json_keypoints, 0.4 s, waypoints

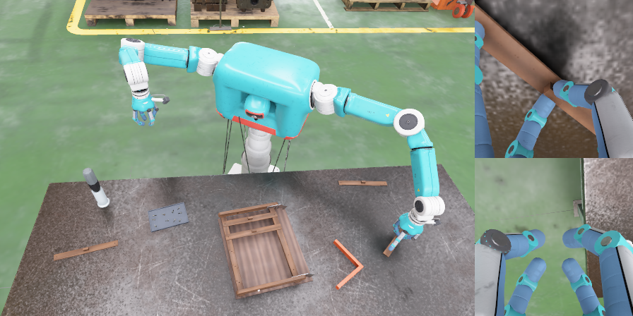R 443 -329 271, 0 0 -100, 92 -39 0, 26, tips 0 -20 123, 20 0 123, 0 20 123, -20 0 123. L 333 721 24, 0 0 -100, 35 94 0, 2, tips 0 9 122, 76 0 122, 0 -7 122, -82 0 120. Base. Camera 1127 331 1105, -61 -24 -76, -42 91 4
{"right": {"points": [442.5, -329.5, 390.9, 421.2, -320.4, 270.9, 463.8, -338.5, 270.9], "thumb": [0.0, -19.6, 123.1], "index": [19.6, 0.0, 123.1], "middle": [0.0, 20.0, 123.0], "ring": [-19.6, 0.0, 123.2]}, "left": {"points": [332.9, 721.7, 143.8, 337.1, 731.7, 23.8, 329.3, 710.7, 23.8], "thumb": [0.0, 8.6, 122.2], "index": [75.9, 0.0, 121.8], "middle": [0.0, -7.2, 122.1], "ring": [-81.9, 0.0, 119.5]}, "base": [0.0, 0.0, 0.000]}

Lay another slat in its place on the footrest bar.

{"right": {"points": [442.6, -329.6, 390.9, 421.2, -320.5, 270.9, 464.0, -338.7, 270.9], "index": [19.5, 0.0, 123.1], "middle": [0.0, 20.2, 123.0], "ring": [-19.5, 0.0, 123.3]}, "left": {"points": [344.3, 685.8, 182.5, 351.0, 692.7, 62.5, 337.5, 677.9, 62.6], "thumb": [0.0, -3.3, 115.1], "index": [75.5, 0.0, 122.0], "middle": [0.0, 9.6, 111.2], "ring": [-85.2, 0.0, 116.9]}}
